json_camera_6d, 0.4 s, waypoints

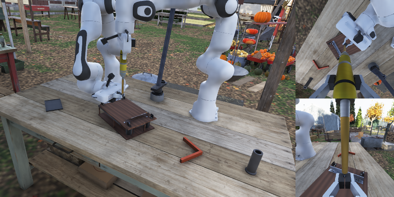R -142 -16 1081, 89 26 -38, -45 35 -82, 2. L -118 -209 985, -8 90 43, -25 -43 87, 33. Camera 648, 8 -90 -43
{"right": {"position": [-0.142, -0.016, 1.081], "rotation": [0.082, -0.900, -0.429, -0.454, 0.349, -0.820], "gripper": 0.002}, "left": {"position": [-0.118, -0.209, 0.985], "rotation": [-0.966, 0.031, -0.258, -0.246, -0.433, 0.867], "gripper": 0.033}}

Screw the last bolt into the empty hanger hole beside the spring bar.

{"right": {"position": [-0.142, -0.014, 1.082], "rotation": [0.080, -0.901, -0.426, -0.452, 0.348, -0.821], "gripper": 0.000}, "left": {"position": [-0.117, -0.208, 0.985], "rotation": [-0.965, 0.031, -0.259, -0.247, -0.430, 0.869], "gripper": 0.000}}
